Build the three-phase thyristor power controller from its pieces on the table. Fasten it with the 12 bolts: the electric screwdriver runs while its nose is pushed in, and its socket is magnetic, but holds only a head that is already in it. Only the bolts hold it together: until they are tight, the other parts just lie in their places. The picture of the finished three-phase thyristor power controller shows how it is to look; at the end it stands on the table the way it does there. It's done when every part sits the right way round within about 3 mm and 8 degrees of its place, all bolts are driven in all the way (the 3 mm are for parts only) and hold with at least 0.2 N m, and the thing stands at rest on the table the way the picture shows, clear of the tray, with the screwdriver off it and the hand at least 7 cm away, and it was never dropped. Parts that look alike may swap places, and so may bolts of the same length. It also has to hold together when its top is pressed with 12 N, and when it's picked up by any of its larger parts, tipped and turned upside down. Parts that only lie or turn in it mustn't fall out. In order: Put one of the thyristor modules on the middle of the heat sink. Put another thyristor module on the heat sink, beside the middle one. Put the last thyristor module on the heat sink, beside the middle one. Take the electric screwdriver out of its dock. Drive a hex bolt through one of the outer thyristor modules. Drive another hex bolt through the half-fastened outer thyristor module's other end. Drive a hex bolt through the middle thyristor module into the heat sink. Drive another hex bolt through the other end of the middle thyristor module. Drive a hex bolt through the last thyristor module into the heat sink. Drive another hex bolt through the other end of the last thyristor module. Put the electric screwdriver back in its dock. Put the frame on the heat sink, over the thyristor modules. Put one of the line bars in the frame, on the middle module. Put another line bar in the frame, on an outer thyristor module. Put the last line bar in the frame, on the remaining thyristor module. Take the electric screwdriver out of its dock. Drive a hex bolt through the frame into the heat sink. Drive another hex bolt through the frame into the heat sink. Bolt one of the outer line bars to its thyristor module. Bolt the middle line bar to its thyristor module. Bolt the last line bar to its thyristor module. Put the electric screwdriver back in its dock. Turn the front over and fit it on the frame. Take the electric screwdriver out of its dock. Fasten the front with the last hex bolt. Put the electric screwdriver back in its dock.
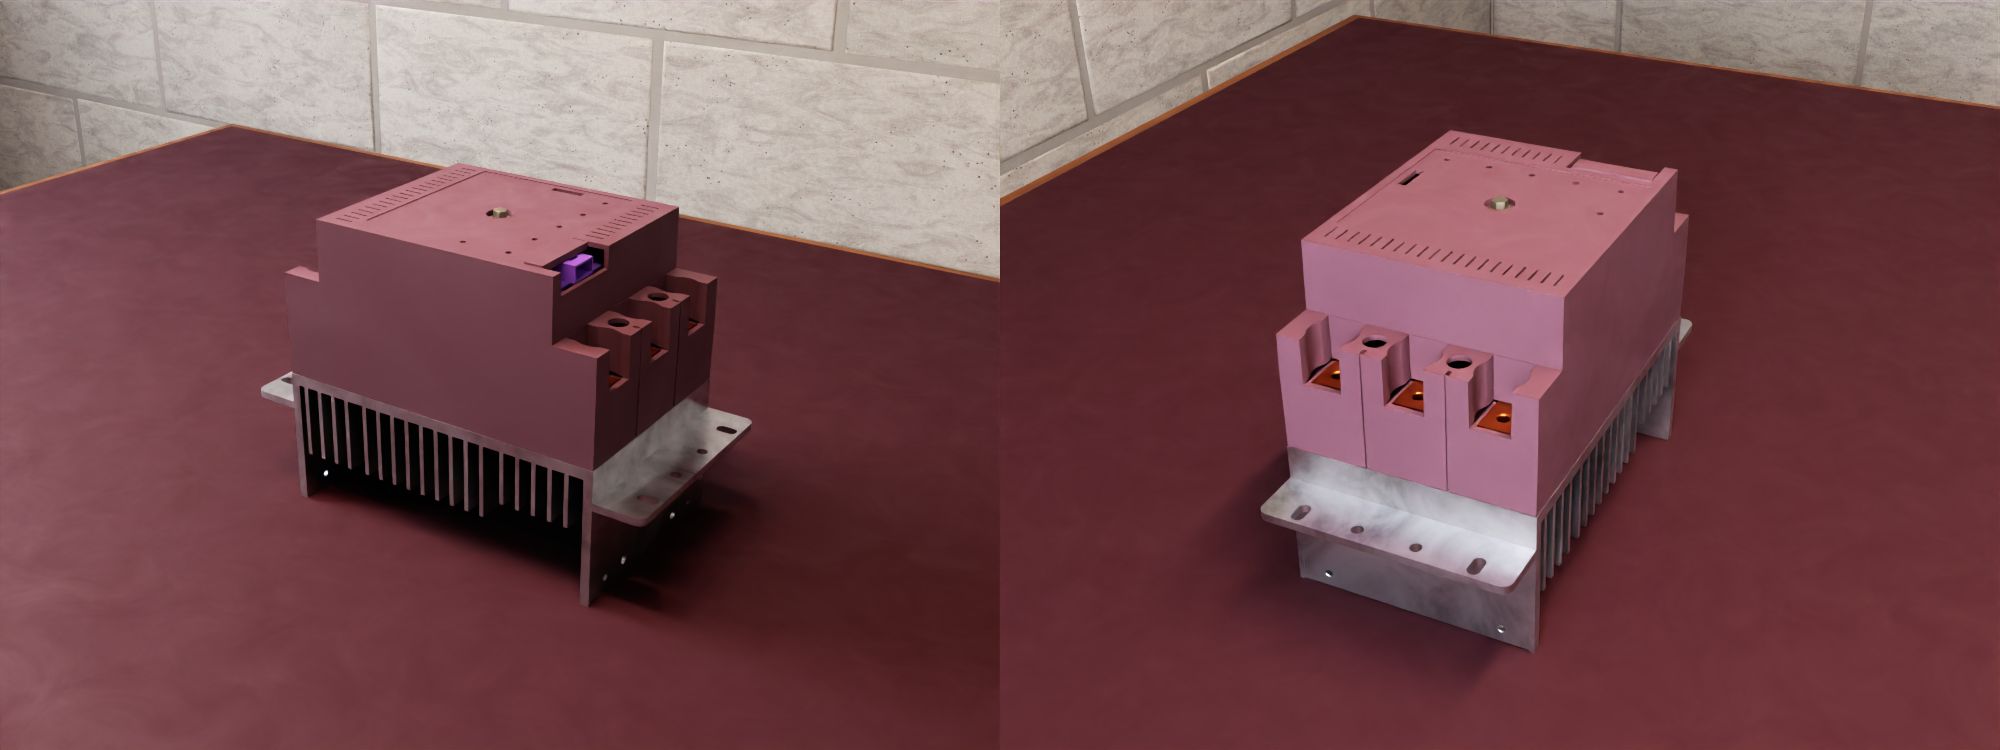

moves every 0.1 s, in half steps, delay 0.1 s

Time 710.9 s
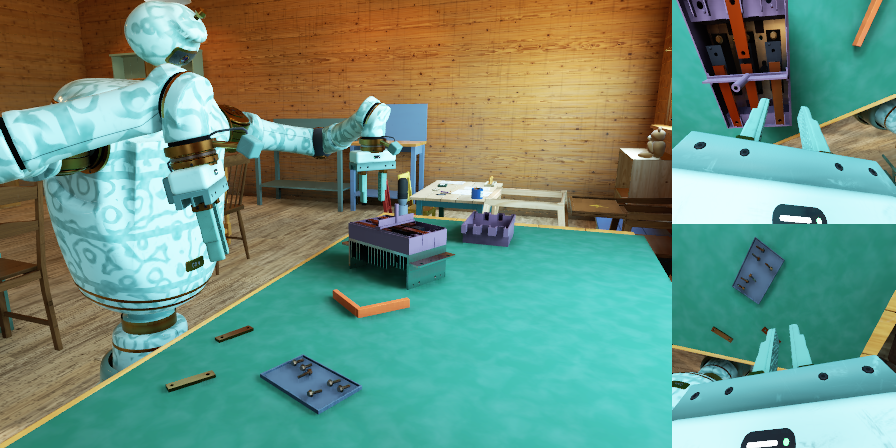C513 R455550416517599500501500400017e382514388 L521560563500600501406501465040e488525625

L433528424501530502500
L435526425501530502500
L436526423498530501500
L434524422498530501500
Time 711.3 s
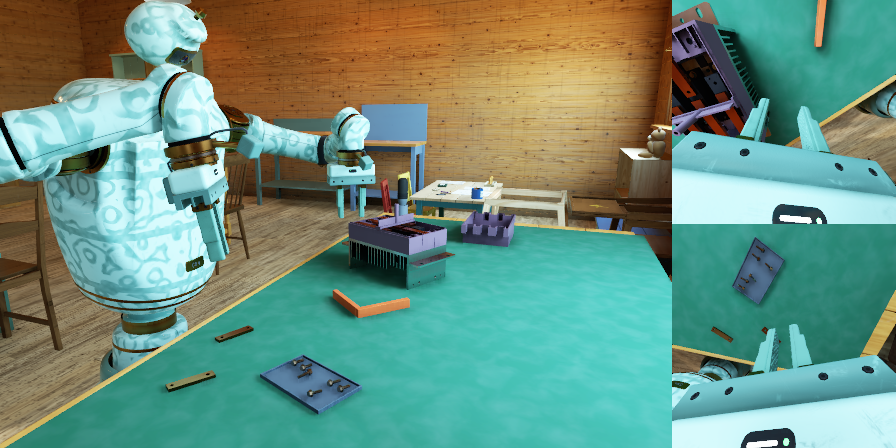C513 R455550416517599500501500400017e382514388 L506566547500600502401500488040e493531616

L433522424498530501500
L435524425498530501500
L435526425499530503500
L435524425499530503500e509536415
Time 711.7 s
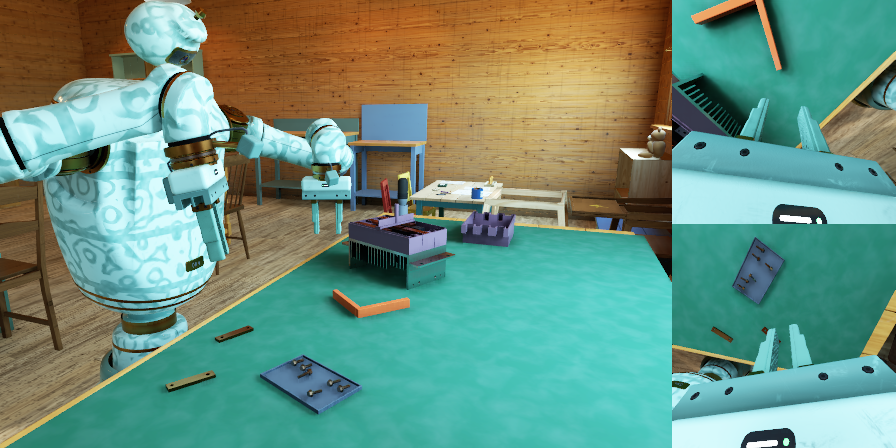C513 R455550417517599500501500400017e382514388 L491572530500600501401500511040e498537601

L435524425498530501500
L434526426498530501500e502520414
L434528428498530501500
L436530427498530501500
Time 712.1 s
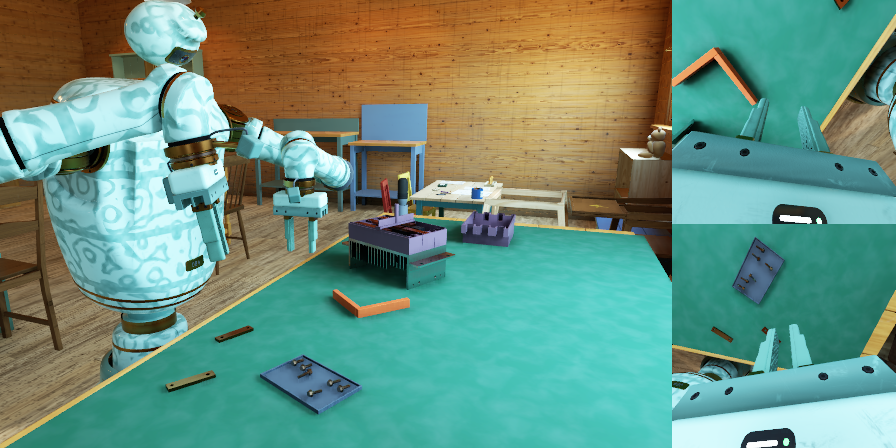C513 R455550417517599500501500400017e382514388 L477578513500600501406499534040e499543581

L434530426498530501500
L434530426498530501500
L436530427497530499500e469524418
L436532427497530499500
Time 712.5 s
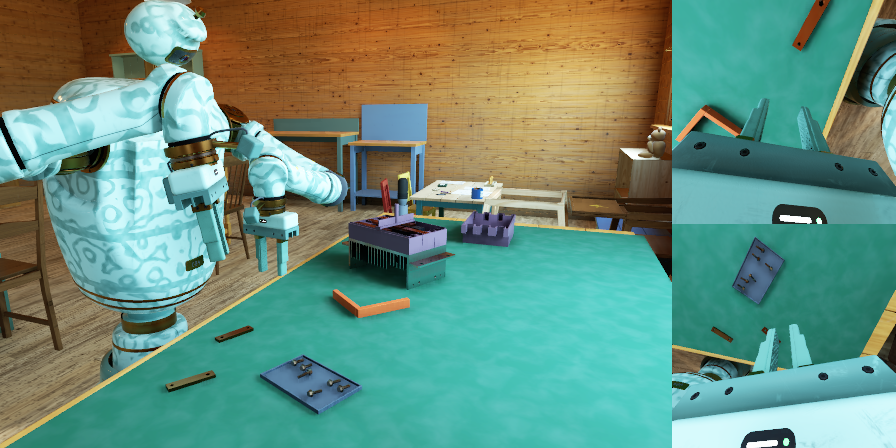C513 R455550416517599500501500400017e382514388 L462585497500600501417499555040e495549561

L440530430498528501500
L445528439498526501500
L455526450498522501500
L470518465498514501500
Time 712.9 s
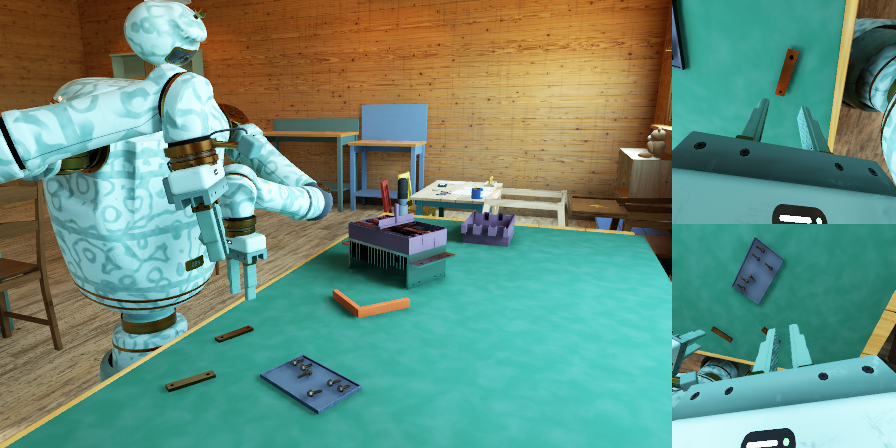C513 R455550416517599500501500400017e382514388 L449592482500600501430499571040e485555544

L485508480498508501500
L495504493
hold
hold
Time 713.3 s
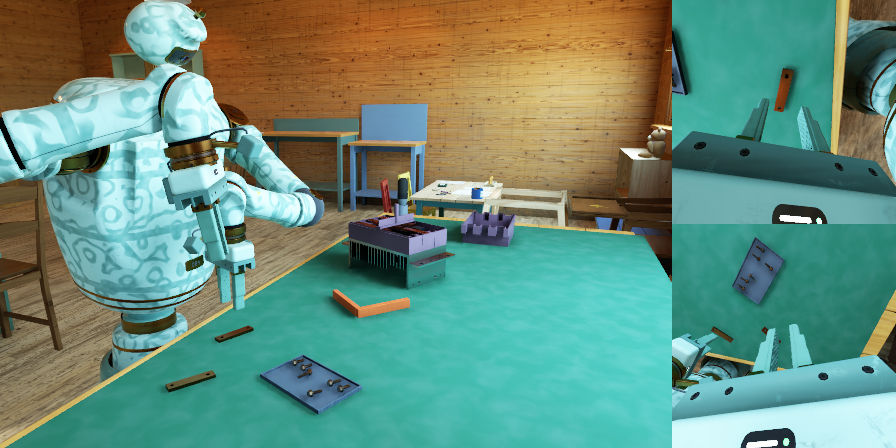C513 R455550416517599500501500400017e382514388 L446594479499600500434499575040e480558540

hold
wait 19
L500504500
L500512500
L501524502e481528511
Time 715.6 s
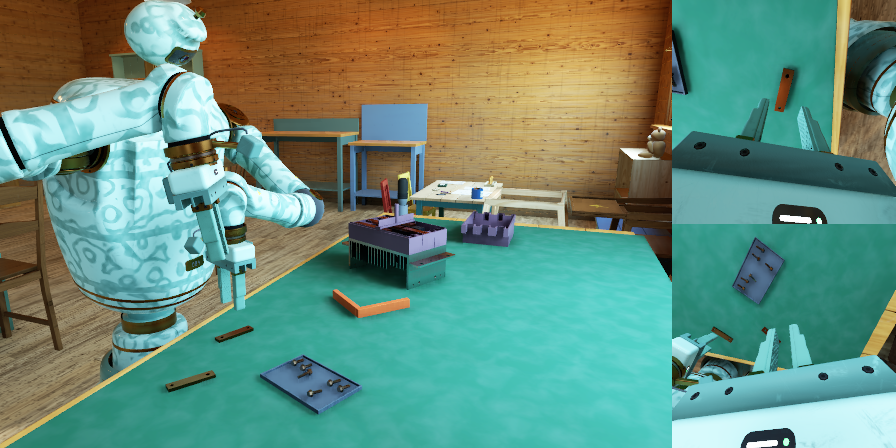C513 R455550416517599500501500400017e382514388 L446594479499600500434500575040e480558540

L501538502
L500544500499500498500
L498544501
L498536501
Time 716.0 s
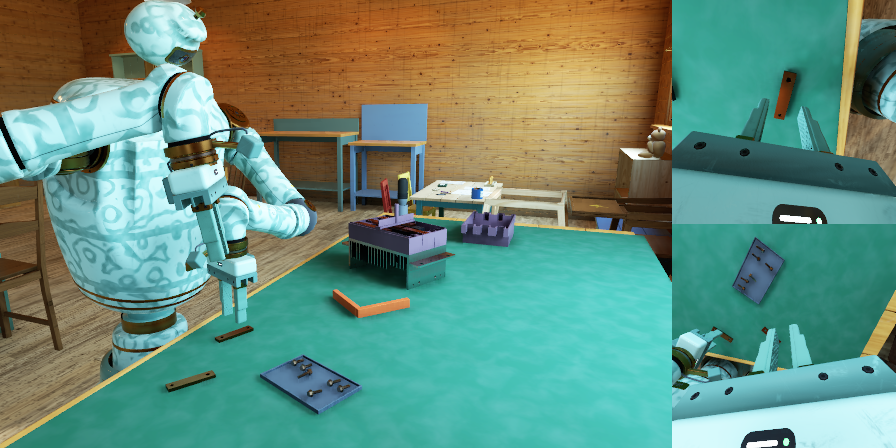C513 R455550416517599500501500400017e382514388 L446602479500600500434500575040e474565543

L499530503
L501520502
L500512500
hold
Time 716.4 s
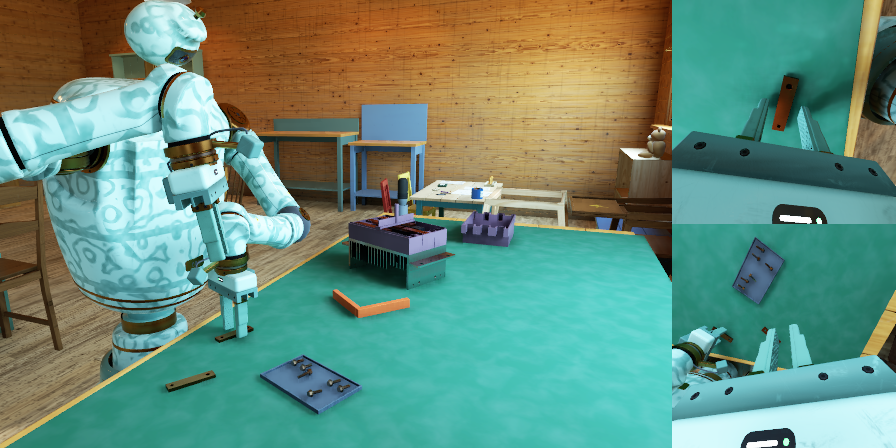C513 R455550416517599500501500400017e382514388 L446609479500600500434500575040e471569545

hold
L500500500500500500460
hold
L498498501
